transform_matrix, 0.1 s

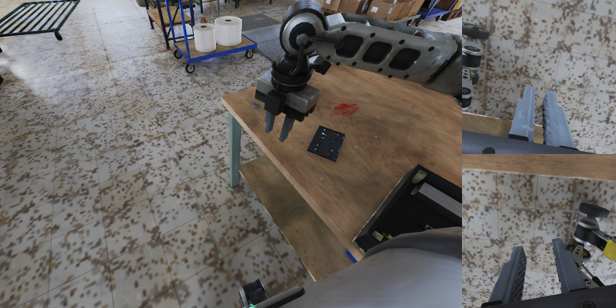R 388 -234 960, 0 0 -100, -90 -44 0, 31. L 419 305 999, -1 1 -100, 99 13 -1, 10. Base. Head -19 50. Camera 112 -25 1269, 61 -22 -76, -33 -94 0
right matrix: 0.443 -0.896 0.003 0.388 -0.896 -0.443 0.000 -0.234 0.001 -0.003 -1.000 0.960; gripper: 0.031
left matrix: -0.130 0.991 -0.009 0.419 0.991 0.130 0.015 0.305 0.016 -0.007 -1.000 0.999; gripper: 0.010
base: 0.000 0.000 0.000
head: -0.340 0.871

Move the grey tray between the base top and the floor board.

right matrix: 0.412 -0.911 0.003 0.380 -0.911 -0.412 0.000 -0.248 0.001 -0.003 -1.000 0.960
left matrix: -0.095 0.995 -0.008 0.429 0.995 0.096 0.015 0.290 0.016 -0.007 -1.000 0.999
base: 0.005 0.000 -0.094
